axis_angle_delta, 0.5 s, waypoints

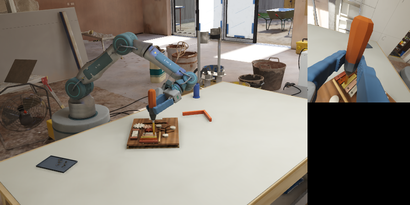R 591 47 173, -12 -94 -33, -99 12 0, 33. Base. Camera 1688 -878 713, -71 62 -34, 67 74 -5

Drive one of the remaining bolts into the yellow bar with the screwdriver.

position: 0.3 0.1 -0.2; rotation: -0.43 -0.90 -0.06 0.1; gripper: 2.0
